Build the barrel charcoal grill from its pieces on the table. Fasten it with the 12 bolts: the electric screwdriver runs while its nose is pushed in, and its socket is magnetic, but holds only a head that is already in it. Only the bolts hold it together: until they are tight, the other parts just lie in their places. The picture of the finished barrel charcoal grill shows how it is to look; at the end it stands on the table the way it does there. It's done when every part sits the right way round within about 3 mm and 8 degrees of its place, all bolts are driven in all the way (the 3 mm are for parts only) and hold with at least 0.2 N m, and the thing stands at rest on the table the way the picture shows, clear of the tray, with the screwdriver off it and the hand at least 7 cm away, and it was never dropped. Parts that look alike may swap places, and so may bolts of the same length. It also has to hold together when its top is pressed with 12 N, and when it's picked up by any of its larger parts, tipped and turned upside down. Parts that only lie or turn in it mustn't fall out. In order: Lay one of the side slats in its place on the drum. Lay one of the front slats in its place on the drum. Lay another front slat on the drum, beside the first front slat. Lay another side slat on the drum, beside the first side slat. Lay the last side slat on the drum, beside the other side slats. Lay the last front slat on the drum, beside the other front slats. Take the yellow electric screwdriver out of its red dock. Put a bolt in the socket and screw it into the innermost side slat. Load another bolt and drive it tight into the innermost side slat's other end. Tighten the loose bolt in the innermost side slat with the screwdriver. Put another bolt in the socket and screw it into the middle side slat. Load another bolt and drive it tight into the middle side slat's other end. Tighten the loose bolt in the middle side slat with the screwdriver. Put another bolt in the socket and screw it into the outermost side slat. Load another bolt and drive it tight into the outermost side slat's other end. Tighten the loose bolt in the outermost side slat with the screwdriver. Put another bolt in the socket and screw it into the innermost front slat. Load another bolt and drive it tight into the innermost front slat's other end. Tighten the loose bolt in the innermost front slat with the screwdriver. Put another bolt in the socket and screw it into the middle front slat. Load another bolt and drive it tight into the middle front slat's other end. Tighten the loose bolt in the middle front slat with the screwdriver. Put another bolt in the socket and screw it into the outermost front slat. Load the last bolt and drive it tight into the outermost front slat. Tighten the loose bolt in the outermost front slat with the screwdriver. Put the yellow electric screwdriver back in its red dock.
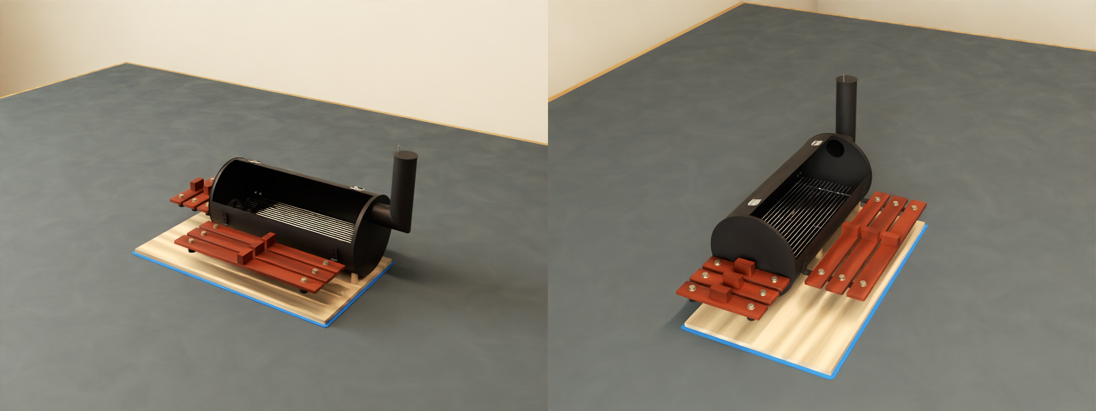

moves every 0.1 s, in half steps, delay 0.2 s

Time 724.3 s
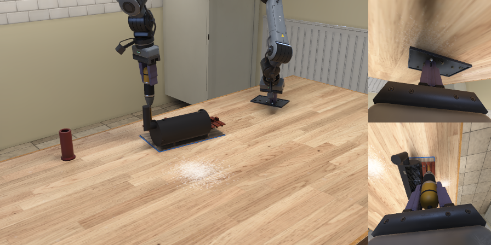C523 R470612609510599508436500577036e411491597 L599662699522584550408500540002e591544707

hold
hold
hold
hold
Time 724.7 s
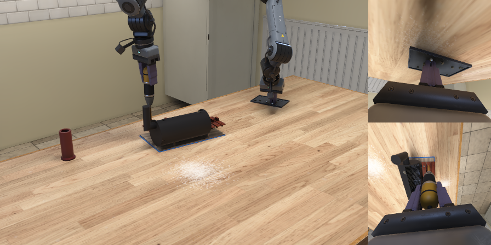C523 R470612609510599508436500577036e411491598 L599662699522584550408500540002e591544707

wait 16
L503496499
L503476499
R500502500 L499456491493500502500
R500504500 L494448472482498508500
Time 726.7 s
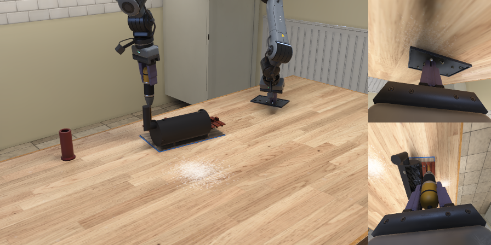C523 R470612609510599508436500577036e410491598 L599659699522584549408500540002e594543708

R500506500 L487456452470496512500
R500506500 L480478436458496514500
R500506500 L474496423453496516500
L470504411453492516500
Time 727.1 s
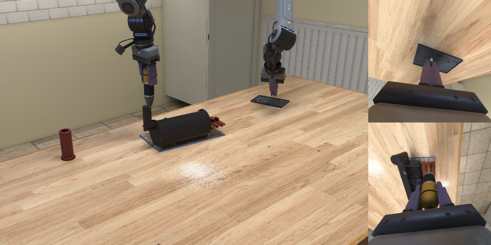C523 R470613609510599508436500577036e411491598 L596651687514596526407503538002e609537719

L470506400457490516500
L469508398465490512500
L468508395468490511500e482516491
L468506395467490508500
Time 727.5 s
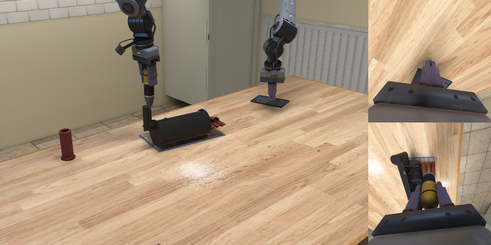C523 R470613609510599508436500577036e411492597 L591652668504600500405504531002e611536723

R500506500 L470504400462490509500
L472500407454492512500
L475494417450494513500
L478492429448494512500
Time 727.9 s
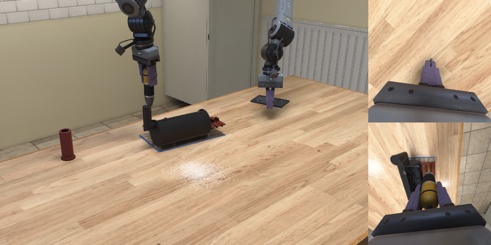C523 R470613609510599508436500577036e411492597 L584653646497596472403504523002e608539722

L481490434447496514500
L482488437450498513500
L485488440458498509500
L486490449472498506500
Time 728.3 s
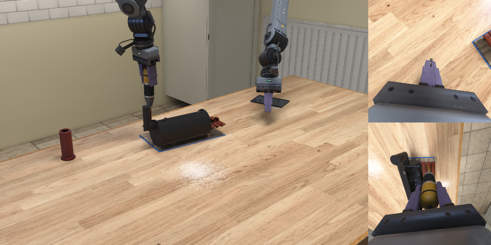C523 R470613609510599508436500577036e411492597 L580650630490579439402502518002e604543726

L489494463484500502500
R500506500 L495496481493500502500
L499500497
hold
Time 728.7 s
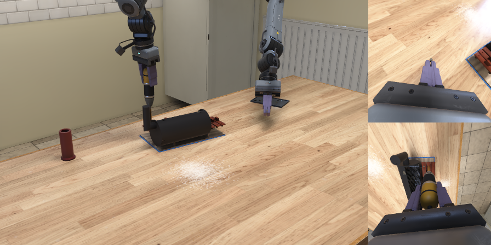C523 R470613609510599508436500577036e411492597 L577649622488569428402501517002e599546724

hold
hold
hold
hold
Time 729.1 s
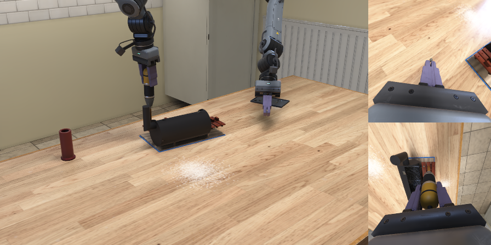C523 R470613609510599508436500577036e411492597 L577649622488569428402501517002e599546724

R500506500
hold
hold
hold
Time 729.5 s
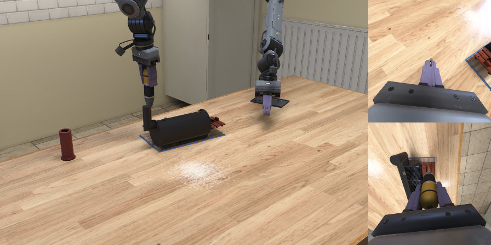C523 R470614609510599508436500577036e411492597 L577649622488569428402501517002e599546724

hold
hold
hold
R500506500
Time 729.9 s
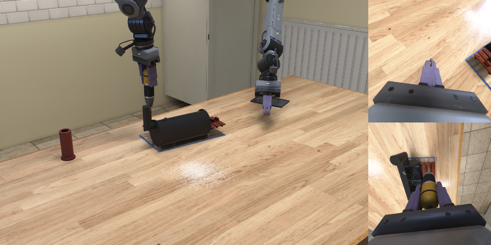C523 R470614609510599508436500577036e411492597 L577649622488569428402501517002e599546724

hold
hold
hold
hold
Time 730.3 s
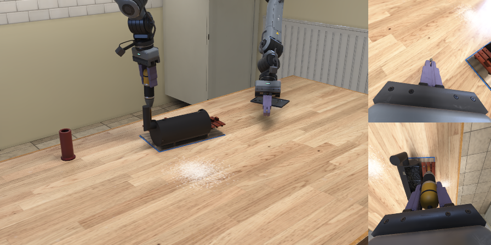C523 R470614609510599508436500577036e411492597 L577649622488569428402501517002e599546724

hold
hold
hold
hold
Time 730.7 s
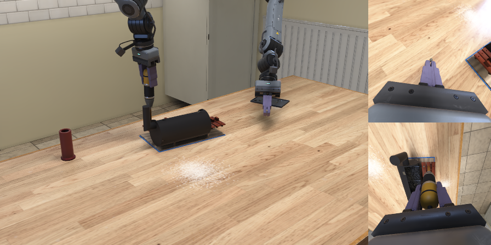C523 R470614609510599508436500577036e411492597 L577649622488569428402501517002e599546724

hold
R500504500498500499500
hold
hold
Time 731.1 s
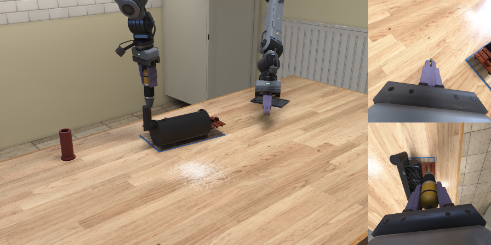C523 R470614609510599508436500577036e411492597 L577649622488569428402501517002e599546724

hold
hold
hold
hold
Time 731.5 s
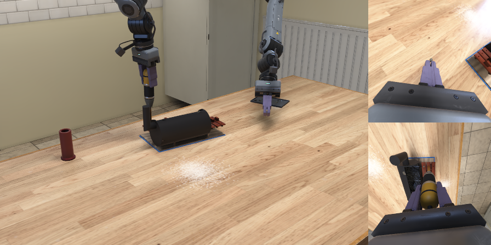C523 R470614609510599508436500577036e411492597 L577649622488569428402501517002e599546724

hold
hold
hold
hold
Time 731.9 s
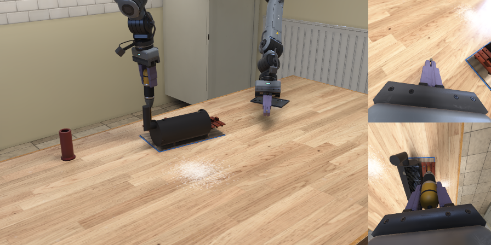C523 R470614609510599508436500577036e411492597 L577649622488569428402501517002e599546724

hold
hold
hold
hold
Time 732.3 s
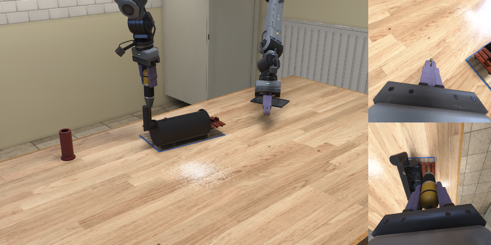C523 R470614609510599508436500577036e411492597 L577649622488569428402501517002e599546724

hold
hold
hold
hold
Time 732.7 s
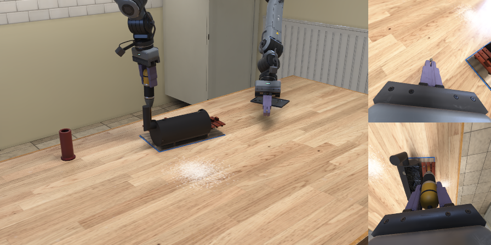C523 R470614609510599508436500577036e411492597 L577649622488569428402501517002e599546724

hold
hold
hold
hold
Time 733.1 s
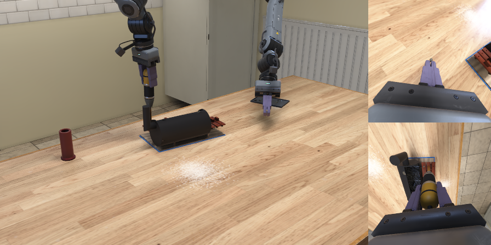C523 R470614609510599508436500577036e411492597 L577649622488569428402501517002e599546724

R500502500
R500500500
R500496500
R500494500
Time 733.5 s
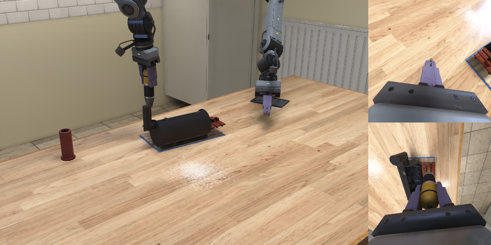C523 R470613609510599508436501577036e411492597 L577649622488569428402501517002e599546724

R500490500
R501480498
R513466505
R529454518
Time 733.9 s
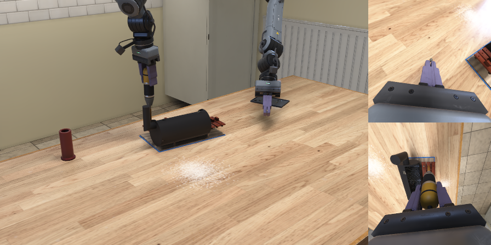C523 R470611609510599507436501577036e410491598 L577649622488569428402501517002e599546724

R556458533
R579474546e565518459
R591480553 Le499502502
R592472551
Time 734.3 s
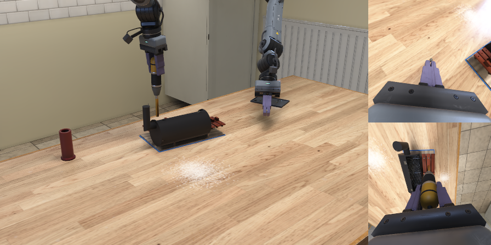C523 R481604616510599507436501577036e416492594 L577649622488569428402501517002e600547724

R586476549
R577490545
R554508532
R524524516
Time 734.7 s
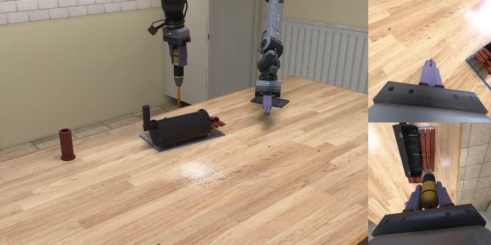C523 R500600627510599507436501577036e438497586 L577649622488569428402501517002e599546724

R503526503
R498516499
R499506497
R501500498
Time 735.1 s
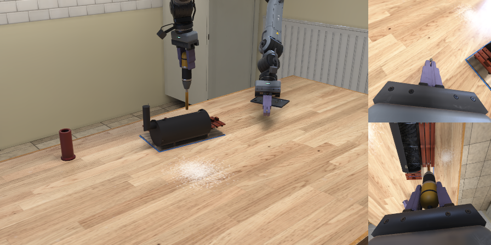C523 R503605629510599508436501577036e443501586 L577649622488569428402501517002e599546724

hold
hold
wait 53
R498506499
R497518497
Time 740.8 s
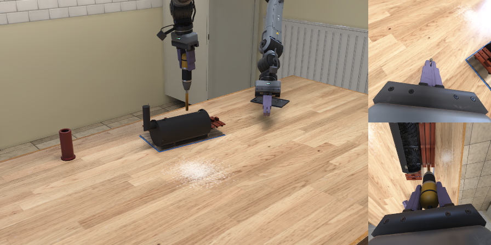C523 R503605629510599508436501577036e443501586 L577649622488569428402501517002e599546724

R496520499
R498518499
R500514500
R500510500
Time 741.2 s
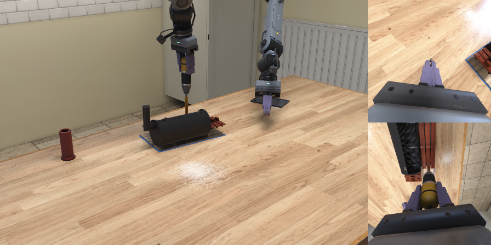C523 R503609629510599508436501577036e443504586 L577649622488569428402501517002e599546724

R500506500
R498504499
R500502500
R500502500
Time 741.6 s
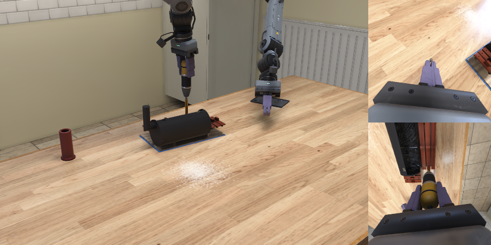C523 R503612629510599508436501577036e443505587 L577649622488569428402501517002e599546724

R501502498
hold
R501500498
R504500495
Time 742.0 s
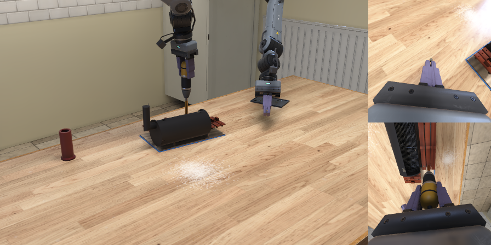C523 R503612629510599508436501577036e443505587 L577649622488569428402501517002e599546724

R500500496
R495498496
R496496500
R496496505
